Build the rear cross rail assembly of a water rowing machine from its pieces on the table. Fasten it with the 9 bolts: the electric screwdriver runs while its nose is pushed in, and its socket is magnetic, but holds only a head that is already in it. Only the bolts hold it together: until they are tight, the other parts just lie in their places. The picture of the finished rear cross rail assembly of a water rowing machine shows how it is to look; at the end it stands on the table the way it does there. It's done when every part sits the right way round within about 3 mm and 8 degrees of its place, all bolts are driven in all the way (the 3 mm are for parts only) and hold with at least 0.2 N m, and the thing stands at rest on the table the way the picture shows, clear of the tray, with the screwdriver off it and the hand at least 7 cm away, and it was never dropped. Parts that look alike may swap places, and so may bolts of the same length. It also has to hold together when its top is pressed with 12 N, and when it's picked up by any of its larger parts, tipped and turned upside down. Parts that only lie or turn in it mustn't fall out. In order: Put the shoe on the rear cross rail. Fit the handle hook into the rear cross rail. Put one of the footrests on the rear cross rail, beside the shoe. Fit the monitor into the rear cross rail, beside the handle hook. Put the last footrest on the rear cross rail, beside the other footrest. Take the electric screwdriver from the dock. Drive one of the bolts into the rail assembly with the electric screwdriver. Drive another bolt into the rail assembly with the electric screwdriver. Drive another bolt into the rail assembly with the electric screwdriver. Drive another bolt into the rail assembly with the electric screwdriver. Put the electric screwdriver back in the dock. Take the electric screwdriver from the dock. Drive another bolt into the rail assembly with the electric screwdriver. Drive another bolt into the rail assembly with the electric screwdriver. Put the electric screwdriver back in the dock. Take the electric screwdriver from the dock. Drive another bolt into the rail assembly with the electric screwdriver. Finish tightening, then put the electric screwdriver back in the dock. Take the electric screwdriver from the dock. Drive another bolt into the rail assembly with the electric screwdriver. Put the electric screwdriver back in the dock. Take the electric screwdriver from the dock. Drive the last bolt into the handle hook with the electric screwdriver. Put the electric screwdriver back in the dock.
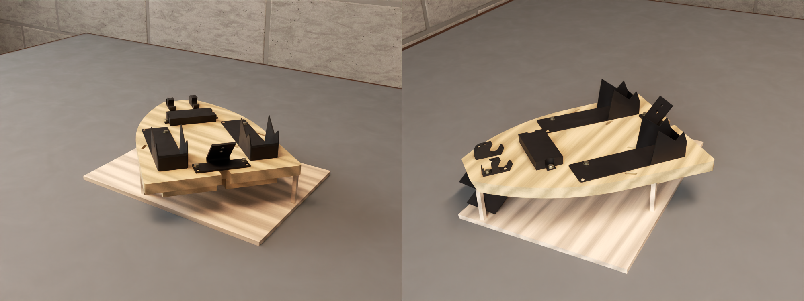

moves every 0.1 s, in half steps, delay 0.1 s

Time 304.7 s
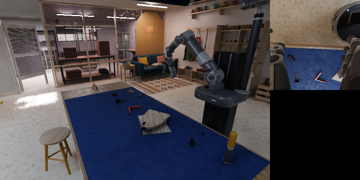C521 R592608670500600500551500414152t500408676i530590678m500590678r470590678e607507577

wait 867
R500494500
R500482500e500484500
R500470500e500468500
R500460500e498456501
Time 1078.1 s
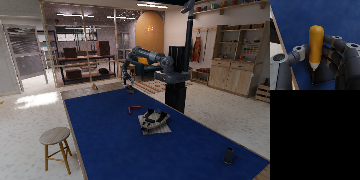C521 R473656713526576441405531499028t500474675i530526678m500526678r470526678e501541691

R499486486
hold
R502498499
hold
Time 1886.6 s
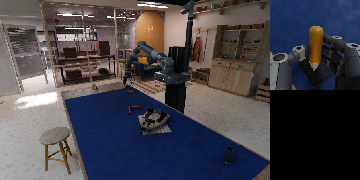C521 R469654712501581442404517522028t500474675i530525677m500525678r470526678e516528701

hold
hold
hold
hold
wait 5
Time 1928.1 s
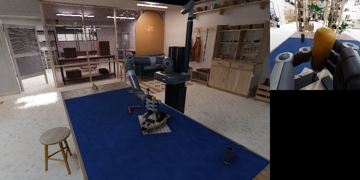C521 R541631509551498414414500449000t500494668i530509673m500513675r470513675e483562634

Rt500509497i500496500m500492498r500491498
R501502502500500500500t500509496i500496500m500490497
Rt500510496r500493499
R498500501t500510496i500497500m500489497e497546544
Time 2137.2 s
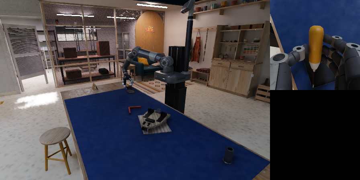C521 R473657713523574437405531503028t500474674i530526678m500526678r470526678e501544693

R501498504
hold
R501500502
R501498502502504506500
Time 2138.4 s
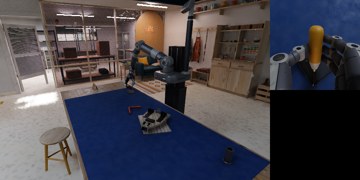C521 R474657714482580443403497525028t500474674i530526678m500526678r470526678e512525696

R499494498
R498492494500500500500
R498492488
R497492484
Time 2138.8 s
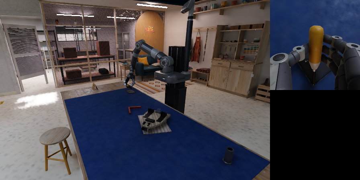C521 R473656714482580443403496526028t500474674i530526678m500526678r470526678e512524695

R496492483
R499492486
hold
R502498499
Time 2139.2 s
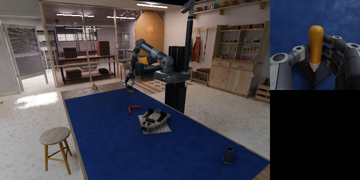C521 R473654710482580443403496525028t500474674i530526678m500526678r470526678e512522693

hold
hold
R500498500
hold
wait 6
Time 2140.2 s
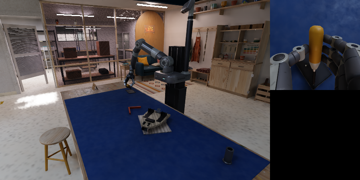C521 R473655710482580443403497525028t500474674i530526678m500526678r470526678e512522693

hold
hold
hold
hold
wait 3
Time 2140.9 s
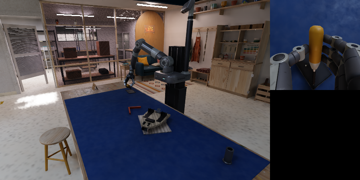C521 R473655710482580443403497525028t500474674i530526678m500526678r470526678e512522693

hold
hold
hold
hold
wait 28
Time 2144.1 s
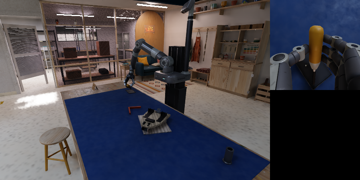C521 R473655710482580443403497525028t500474674i530526678m500526678r470526678e512522693

hold
hold
hold
hold
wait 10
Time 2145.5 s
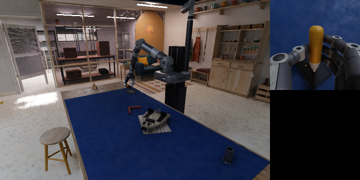C521 R473655710482580443403497525028t500474674i530526678m500526678r470526678e512522693

hold
hold
hold
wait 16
Rr500486495
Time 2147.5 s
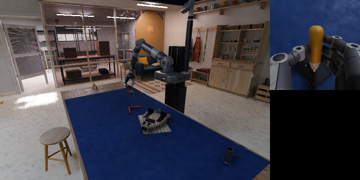C521 R473655710482580443403497525028t500474674i530526678m500526678r470526678e512522693

hold
hold
hold
hold
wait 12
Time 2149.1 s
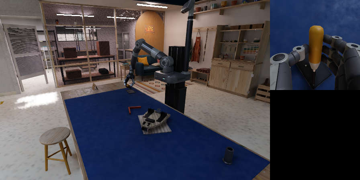C521 R473655710482580443403497525028t500474674i530526678m500526678r470526677e512522693

hold
hold
hold
hold
hold
hold
Rt500524490
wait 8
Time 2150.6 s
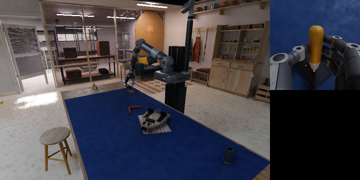C521 R473655710482580443403497525028t500474674i530526678m500526678r470526677e512522693

hold
hold
hold
hold
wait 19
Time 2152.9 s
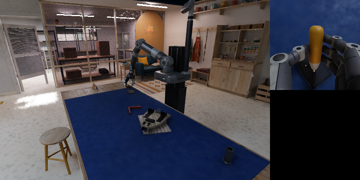C521 R473655710482580443403497525028t500474674i530526678m500526678r470526677e512522693

hold
hold
hold
hold
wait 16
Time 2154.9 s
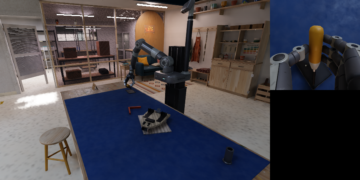C521 R473655710482580443403497525028t500474674i530526678m500526678r470526677e512522693

hold
hold
hold
hold
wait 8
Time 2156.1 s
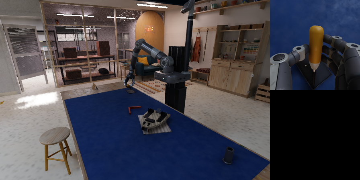C521 R473655710482580443403497525028t500474674i530526678m500526678r470526678e512522693

hold
hold
Rr500487496
hold
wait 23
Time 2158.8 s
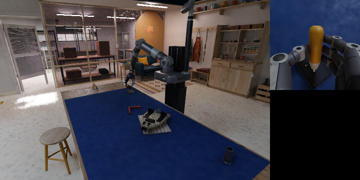C521 R473655710482580443403497525028t500474674i530526678m500526678r470526678e512522693

hold
hold
hold
hold
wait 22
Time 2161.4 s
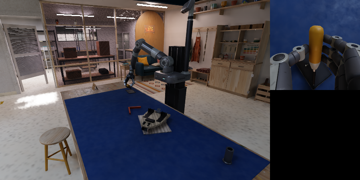C521 R473655710482580443403497525028t500474674i530526678m500526678r470526678e512522693

hold
hold
hold
hold
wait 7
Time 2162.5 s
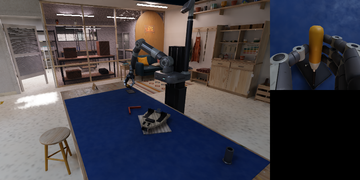C521 R473655710482580443403497525028t500474674i530526678m500526678r470526678e512522693

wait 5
R499494498
R498488494498500501500
R496478480496498501500
R492468462491496502500
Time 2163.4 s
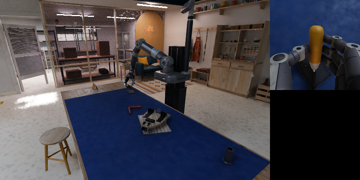C521 R472654710482580442403496526028t500474674i530526678m500526678r470526678e512521693

R488462442487494503500
R486462423484492503500
R484464415484492503500
R484468412486492501500e494482471
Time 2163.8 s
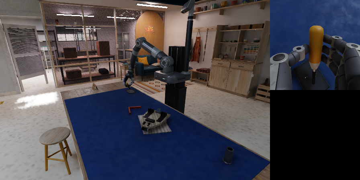C521 R470645695483573434402497521028t500474674i530526678m500526678r470526678e513515689

R486470411486494501500
R489474411486494501500
R491476411487494503500
R493478407487494503500
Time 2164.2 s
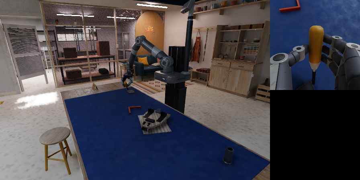C521 R467639674486565426401497516028t500474674i530526678m500526678r470526678e512511682

R493478407488494502500
R495478409487494500500
R497480409487494500500
R499480408488494502500
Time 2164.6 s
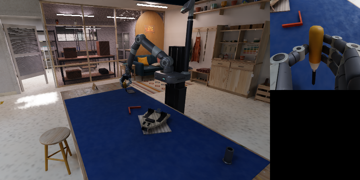C521 R465635653489558419401498512028t500474674i530526678m500526678r470526678e511508676

R502480408490496500500
R504480408490496500500e493490467
R507482408488496502500
R510484406488494502500m500488497
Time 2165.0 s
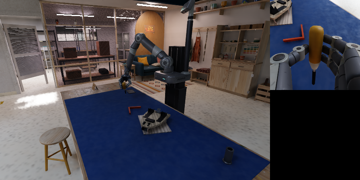C521 R466630632491551415400497509028t500474674i530526678m500526678r470526678e510506669

R514484408490494500500
R516484409490496500500
R519486409490496500500
R520488408490496500500
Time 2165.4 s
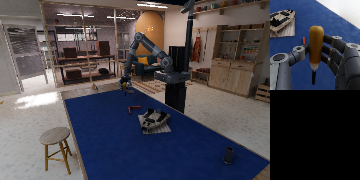C521 R469627611494544410400497505028t500474674i530526678m500526678r470526678e509505663

R522490407489496499500
R524492410489496499500
R525492414490496500500
R528492412490494500500
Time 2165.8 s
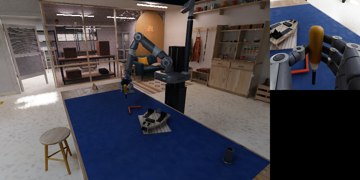C521 R474625590497537407400498502028t500475674i530526678m500526678r470526678e506506658

R531490409490494500500
R537490410489496499500
R540490410489496499500m500487496
R540490413489496499500e487514462
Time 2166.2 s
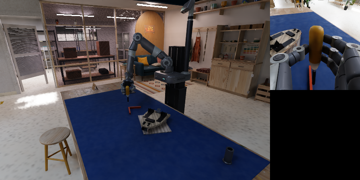C521 R480623572501530405400498498028t500475674i530526678m500526678r470526678e504507653

R541490414489496499500
R544490415489494499500
R546492418489494499500
R546492421489496499500
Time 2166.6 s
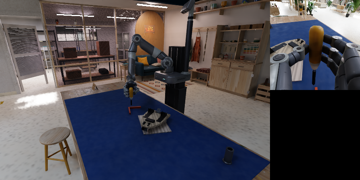C521 R491621550506520402400499494028t500475674i530526678m500526678r470526678e499513643

R549492421486494499500
R552490421486494499500
R554492424486494499500
R560496425485492497500
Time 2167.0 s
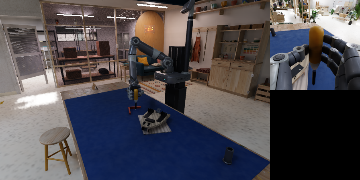C521 R500620534510512401401499490028t500475674i530526678m500526678r470526678e496518637

R558502432482492497500
R554506443482494497500
R544510456487494497500
R531518469492496499500
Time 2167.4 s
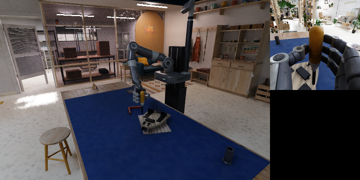C521 R513620518516498401401500484028t500475674i530526678m500526678r470526678e490531628

R517520483494498499500
R505516493
R502510499
hold
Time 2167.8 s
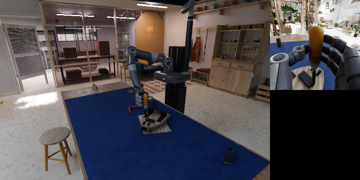C521 R518624514518494402402500482028t500475674i530526678m500526678r470526678e487540625

R498502501
R498500501
hold
hold
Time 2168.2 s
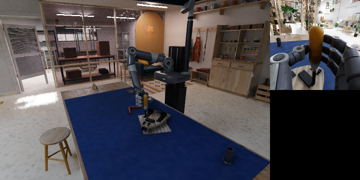C521 R518625514518494402402500482028t500475674i530526678m500526678r470526678e487541625

hold
hold
hold
hold
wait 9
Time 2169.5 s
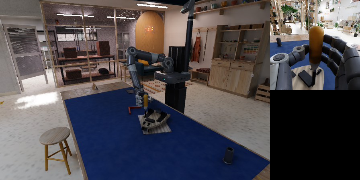C521 R518624514518494402402500482028t500475674i530526678m500526678r470526678e487540625

hold
hold
hold
hold
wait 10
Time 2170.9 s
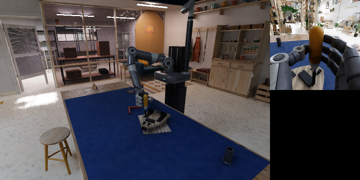C521 R518624514518494402402500482028t500475674i530526678m500526678r470526678e487540625

hold
Ri500488497
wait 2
Ri500487496
hold
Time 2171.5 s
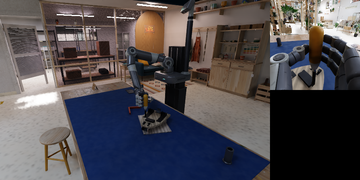C521 R518624514518494402402500482028t500475674i530526678m500526678r470526678e487540625

hold
hold
hold
hold
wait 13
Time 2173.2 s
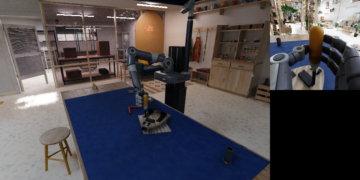C521 R518624514518494402402500482028t500475674i530526678m500526678r470526678e487540625

hold
hold
hold
hold
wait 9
